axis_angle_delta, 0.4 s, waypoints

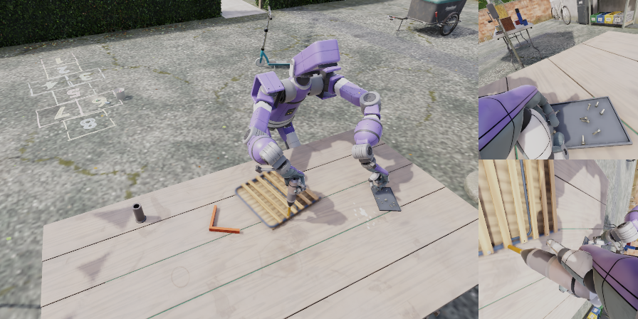R 684 -366 185, 76 2 -64, -36 84 -40, 0, tips 70 93 79, 21 43 89, 5 40 76, -13 44 50. L 681 93 31, 29 -13 -95, -17 -98 8, 4, tips 18 -33 106, 18 -61 107, 6 -44 74, -10 -40 66. Base. Camera 1320 -912 1063, -70 31 -64, 42 91 -1

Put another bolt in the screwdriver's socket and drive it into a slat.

right position: 0.1 0.0 -0.5; thumb: -0.5 0.2 0.2; index: 0.0 -0.3 -0.7; middle: 0.0 0.1 -0.7; ring: 0.1 0.2 -0.3
left position: 0.0 0.0 0.0; thumb: 0.0 0.0 0.1; index: 0.0 0.0 0.0; middle: 0.0 0.0 0.0; ring: 0.0 0.0 0.0
